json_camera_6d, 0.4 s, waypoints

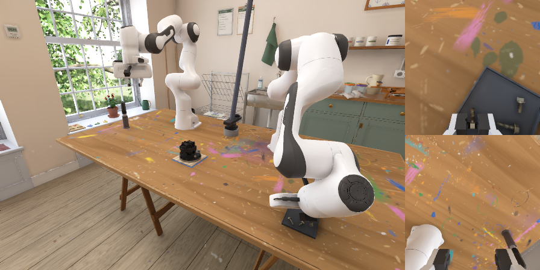R -376 -280 1078, 0 93 37, -100 0 -2, 47. L 310 227 641, 2 41 91, 100 4 -4, 11. Camera 1252, 0 -93 -37
{"right": {"position": [-0.376, -0.280, 1.078], "rotation": [0.019, 0.373, -0.928, -1.000, 0.004, -0.019], "gripper": 0.047}, "left": {"position": [0.310, 0.227, 0.641], "rotation": [0.051, -0.913, 0.404, 0.998, 0.038, -0.041], "gripper": 0.011}}

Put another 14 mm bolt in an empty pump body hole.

{"right": {"position": [-0.376, -0.280, 1.078], "rotation": [0.020, 0.372, -0.928, -1.000, 0.004, -0.019], "gripper": 0.047}, "left": {"position": [0.281, 0.142, 0.700], "rotation": [0.467, -0.758, 0.455, 0.884, 0.411, -0.223], "gripper": 0.000}}
